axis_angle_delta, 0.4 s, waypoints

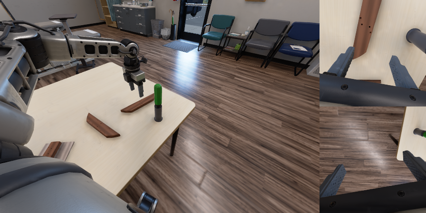R 388 -108 529, 0 0 -100, 0 100 0, 110. L 496 345 141, 0 0 -100, -36 -93 0, 68. Base. Head 25 45. Camera 114 34 506, 64 30 -71, 42 -91 0

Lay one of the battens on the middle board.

right position: 0.0 0.0 0.0
left position: 2.7 1.9 -9.5; rotation: -0.01 -0.10 -1.00 3.7
base: 0.0 0.0 0.0
head: -0.1 0.0
